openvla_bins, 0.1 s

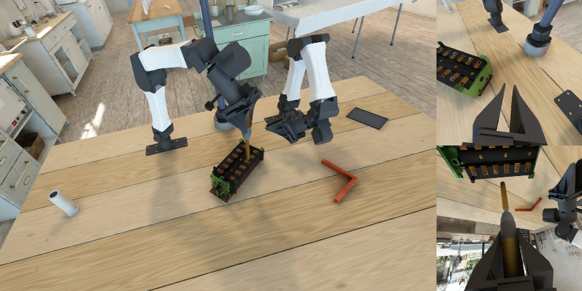R 85 -56 646, 64 72 28, 49 -66 57, 29. L 206 -77 861, -73 33 60, 39 -54 75, 16. Camera 682, -11 -70 -70

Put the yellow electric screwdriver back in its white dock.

116 132 115 127 137 134 85 138 131 126 114 141 125 56
